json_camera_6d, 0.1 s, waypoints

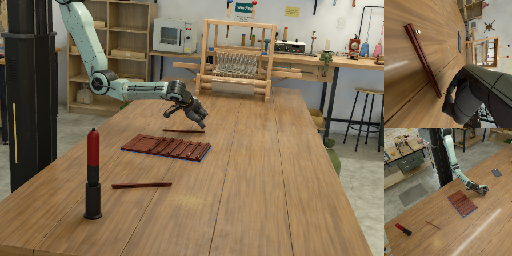R 55 -3 1981, 62 74 26, -6 -28 96, 0, tips 22 47 128, 25 67 130, 8 53 82, -14 50 72. Base. Camera 566, 7 -96 -28
{"arm": {"position": [0.055, -0.003, 1.981], "rotation": [-0.783, 0.608, 0.128, -0.065, -0.284, 0.957], "gripper": 0.000, "thumb": [0.022, 0.047, 0.128], "index": [0.025, 0.067, 0.130], "middle": [0.008, 0.053, 0.082], "ring": [-0.014, 0.050, 0.072]}, "base": [0.000, 0.000, 0.000]}

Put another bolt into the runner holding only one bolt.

{"arm": {"position": [0.055, -0.002, 1.981], "rotation": [-0.787, 0.604, 0.124, -0.065, -0.282, 0.957], "gripper": 0.000, "thumb": [0.022, 0.047, 0.128], "index": [0.025, 0.065, 0.129], "middle": [0.008, 0.053, 0.082], "ring": [-0.014, 0.050, 0.073]}, "base": [0.001, 0.000, 0.000]}
